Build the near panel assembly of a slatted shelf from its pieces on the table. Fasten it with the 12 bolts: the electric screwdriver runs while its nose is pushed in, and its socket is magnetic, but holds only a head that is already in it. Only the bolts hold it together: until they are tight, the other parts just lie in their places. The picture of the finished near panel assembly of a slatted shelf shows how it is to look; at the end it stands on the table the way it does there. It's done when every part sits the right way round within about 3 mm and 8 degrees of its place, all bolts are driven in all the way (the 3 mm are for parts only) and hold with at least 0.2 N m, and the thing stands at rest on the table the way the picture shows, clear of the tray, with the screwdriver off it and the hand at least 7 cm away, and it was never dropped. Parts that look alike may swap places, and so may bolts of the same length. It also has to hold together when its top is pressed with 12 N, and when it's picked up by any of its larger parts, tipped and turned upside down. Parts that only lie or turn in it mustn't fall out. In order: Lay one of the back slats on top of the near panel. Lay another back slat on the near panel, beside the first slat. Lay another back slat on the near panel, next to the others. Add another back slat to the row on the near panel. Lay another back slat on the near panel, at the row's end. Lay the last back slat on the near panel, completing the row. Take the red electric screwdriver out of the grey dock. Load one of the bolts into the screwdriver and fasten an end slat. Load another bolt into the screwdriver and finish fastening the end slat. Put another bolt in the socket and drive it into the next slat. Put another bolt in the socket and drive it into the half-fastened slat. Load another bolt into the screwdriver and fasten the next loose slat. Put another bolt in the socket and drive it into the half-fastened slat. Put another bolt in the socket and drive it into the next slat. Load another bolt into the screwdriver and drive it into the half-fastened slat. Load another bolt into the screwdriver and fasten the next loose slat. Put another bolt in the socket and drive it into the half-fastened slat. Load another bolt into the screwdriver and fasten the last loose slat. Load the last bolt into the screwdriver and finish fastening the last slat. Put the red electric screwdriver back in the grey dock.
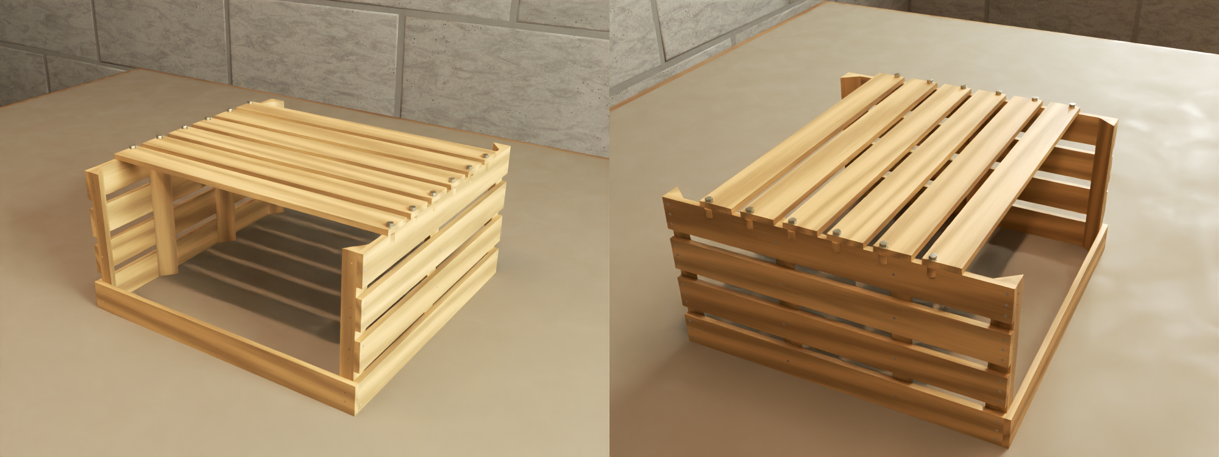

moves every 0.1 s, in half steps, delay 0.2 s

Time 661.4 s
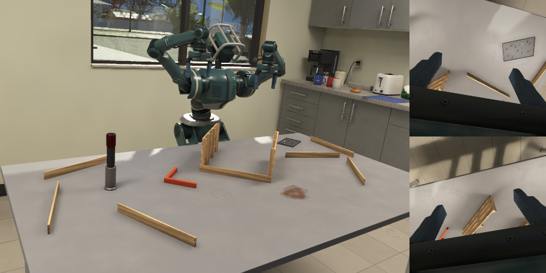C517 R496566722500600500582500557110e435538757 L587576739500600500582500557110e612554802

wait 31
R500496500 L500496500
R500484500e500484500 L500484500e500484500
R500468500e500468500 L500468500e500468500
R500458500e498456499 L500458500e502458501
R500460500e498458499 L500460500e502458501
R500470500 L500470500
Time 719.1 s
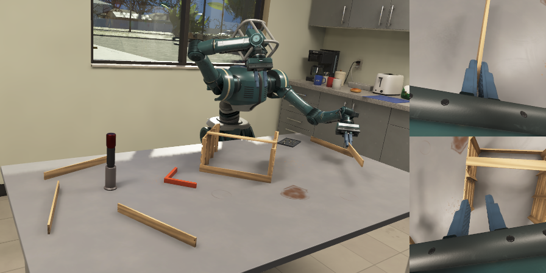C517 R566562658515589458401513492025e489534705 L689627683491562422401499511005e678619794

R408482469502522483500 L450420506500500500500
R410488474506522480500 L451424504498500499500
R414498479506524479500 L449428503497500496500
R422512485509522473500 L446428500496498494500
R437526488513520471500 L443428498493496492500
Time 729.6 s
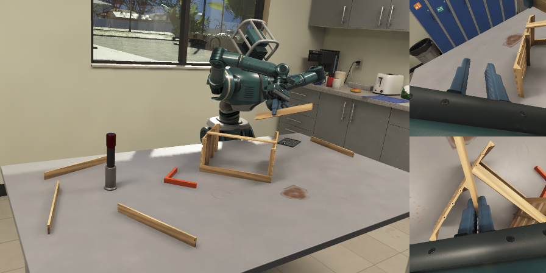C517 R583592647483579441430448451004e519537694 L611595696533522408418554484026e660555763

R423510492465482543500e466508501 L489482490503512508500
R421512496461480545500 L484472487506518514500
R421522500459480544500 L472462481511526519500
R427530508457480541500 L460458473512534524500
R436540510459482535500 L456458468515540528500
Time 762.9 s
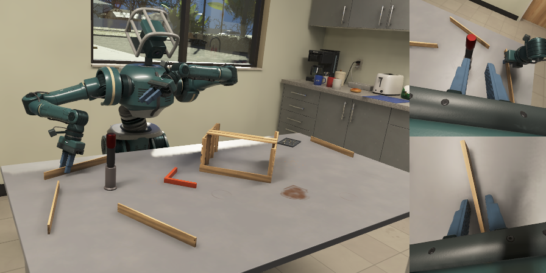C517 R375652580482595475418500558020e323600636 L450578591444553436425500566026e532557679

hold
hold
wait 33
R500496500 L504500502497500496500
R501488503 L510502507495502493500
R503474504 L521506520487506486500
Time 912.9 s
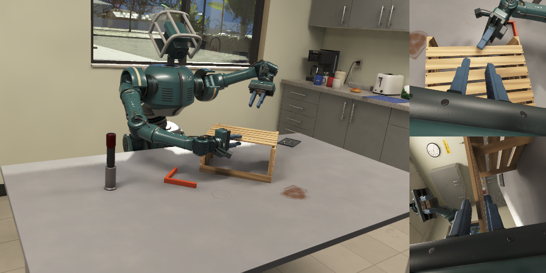C517 R548617622575500566501600499022e441611621 L563584644467569436411499546026e583553754

R467488459491500491500
R453480469484500487500
R438472480480502483500
R428468488478504482500
R423462492475506483500
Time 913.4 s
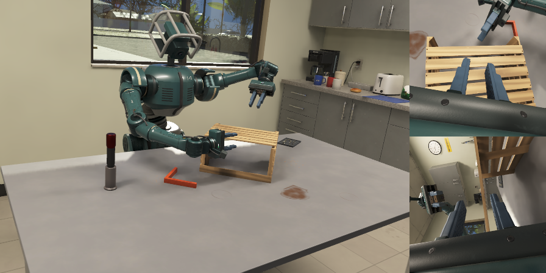C517 R539614611576500565508599491049e434609618 L563584644467569436411499546026e583553754

R421460491472508484500e399490487
R422460485474512485500
R422460481475514487500
R424462477473516491500
R424464473474518494500
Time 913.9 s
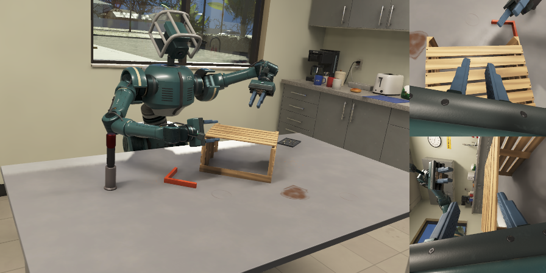C517 R519604608581503558520592466062e408607615 L563584644467569436411499546026e583553754

R418468467475520496500
R414470461474522498500
R411470455473522500500
R413470451472524502500
R415468450473526504500
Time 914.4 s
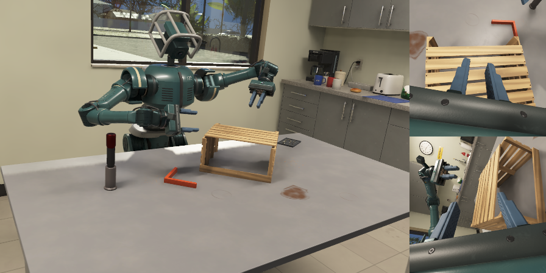C517 R497594599591512540515579441062e383599620 L562584644467569436411499546026e583553754

R418468449474526507500
R424472446475524510500
R428478443475524510500
R425482440474526511500
R421484435475526514500
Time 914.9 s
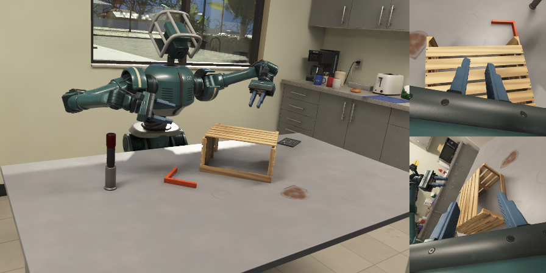C517 R475586585596524513495562422062e367589628 L563584644467569436411499546026e583553754

R423484431474526516500
R429488428476526517500
R434492426476524517500
R438500424477524520500
R440508415475524523500
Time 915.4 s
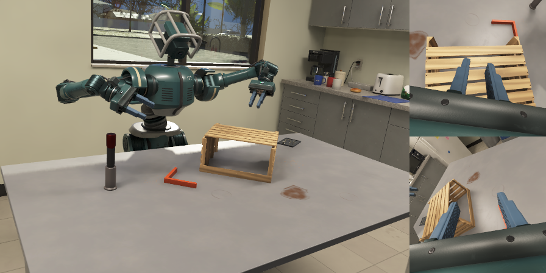C517 R456582569592536486470542414062e360584633 L563584644467569436411499546026e583553754

R443512410474524525500
R448518408475522523500e517500484
R459522414477518522500
R470526431483514520500
R482524451488510514500
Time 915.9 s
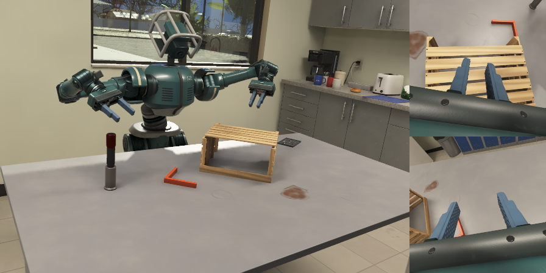C517 R439585544576547455445511417062e364583630 L562583644467569436411499546026e583552754

R491514469494506508500
R496506482495504504500
hold
hold
hold
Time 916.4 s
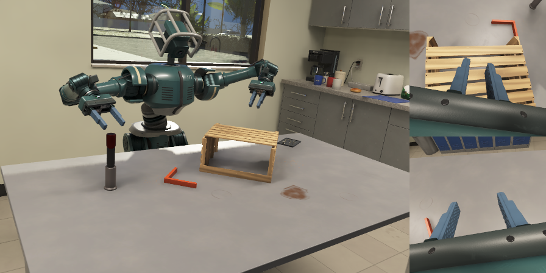C517 R436589534568550446439498421062e367585627 L563584644467569436411499546026e583552754

hold
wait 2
B498500500
B490500500
B475500500
B460500500
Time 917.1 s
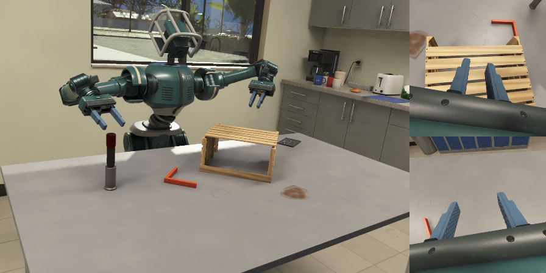C517 R435589535568550447439499421062e366585629 L562584645467569436411499546026e582552755

B449499499
B443499499
B442499499
B446500500
B454500500
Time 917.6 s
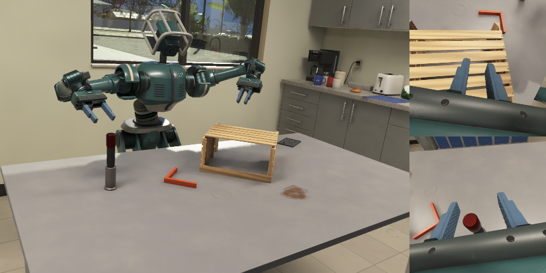C517 R419589557568550446439499421062e350585651 L546584667467569436411499546026e567552776

B467500500
B482499500
hold
hold
hold
